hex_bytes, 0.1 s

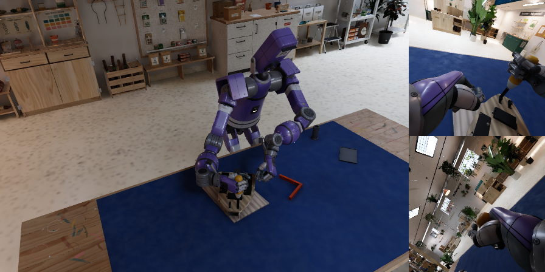R 164 876 989, 96 -4 27, 26 -4 -96, 0, tips 36 63 103, 20 36 70, 5 34 69, -9 32 64. L 208 967 1069, -69 68 -24, -44 -14 88, 0, tips 35 -65 102, 21 -42 64, 5 -40 64, -10 -38 58. Base. Camera 1104, -3 54 84, 100 5 0

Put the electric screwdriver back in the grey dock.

8098048138007DB807FFF800800800800800800800800800800800800800800800800800800FFF800800800800800800800800800800800800800800800
